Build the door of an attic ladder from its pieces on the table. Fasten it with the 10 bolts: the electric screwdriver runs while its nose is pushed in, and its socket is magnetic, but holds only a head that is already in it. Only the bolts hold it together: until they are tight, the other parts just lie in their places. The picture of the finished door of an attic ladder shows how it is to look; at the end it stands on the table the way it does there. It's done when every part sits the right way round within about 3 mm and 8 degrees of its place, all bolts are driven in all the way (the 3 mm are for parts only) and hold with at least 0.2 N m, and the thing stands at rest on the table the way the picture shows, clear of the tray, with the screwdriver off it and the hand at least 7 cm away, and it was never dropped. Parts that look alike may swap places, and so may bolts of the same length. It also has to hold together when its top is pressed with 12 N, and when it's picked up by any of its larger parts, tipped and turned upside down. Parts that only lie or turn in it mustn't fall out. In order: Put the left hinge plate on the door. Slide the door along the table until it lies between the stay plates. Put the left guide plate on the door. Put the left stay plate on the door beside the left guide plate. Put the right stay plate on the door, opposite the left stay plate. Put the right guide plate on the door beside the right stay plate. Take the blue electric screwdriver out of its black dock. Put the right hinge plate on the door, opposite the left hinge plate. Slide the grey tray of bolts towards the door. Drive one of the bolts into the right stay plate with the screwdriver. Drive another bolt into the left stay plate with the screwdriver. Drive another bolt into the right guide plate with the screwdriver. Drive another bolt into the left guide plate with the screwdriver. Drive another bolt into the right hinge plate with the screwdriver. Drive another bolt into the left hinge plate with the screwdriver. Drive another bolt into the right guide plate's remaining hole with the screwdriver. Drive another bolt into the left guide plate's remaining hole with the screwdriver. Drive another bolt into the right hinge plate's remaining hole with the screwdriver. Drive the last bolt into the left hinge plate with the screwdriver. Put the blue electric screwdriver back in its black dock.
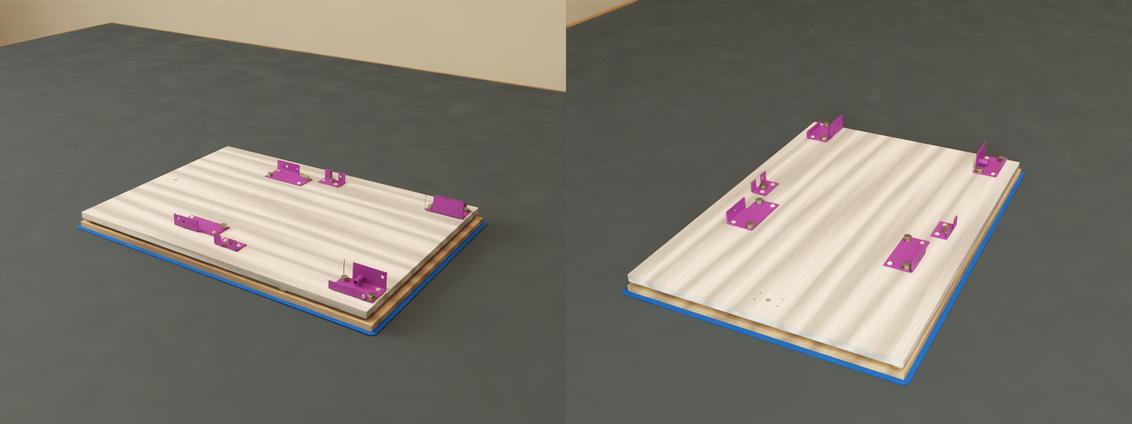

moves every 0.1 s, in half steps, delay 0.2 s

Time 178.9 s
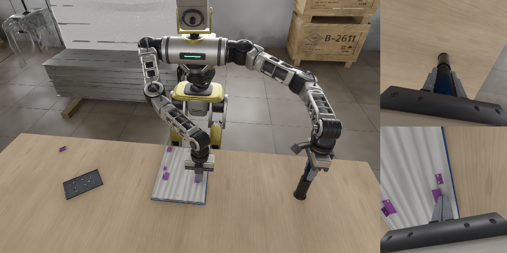C539 R503700411500600500599500486000e459630466 L601674394500600500513500599031e608621466

R500506500
R500506500
R499504497
R498504495
R499504493
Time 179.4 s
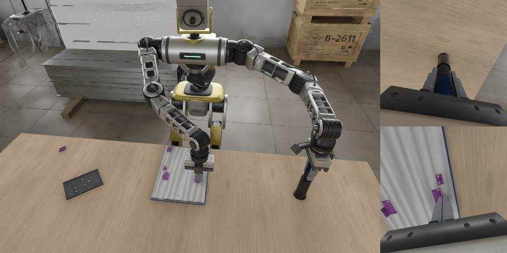C539 R503700411500600500599500486000e458630466 L601674394500600500513500599031e608621466

R499504493
hold
R498506495
R499508497
R498508499
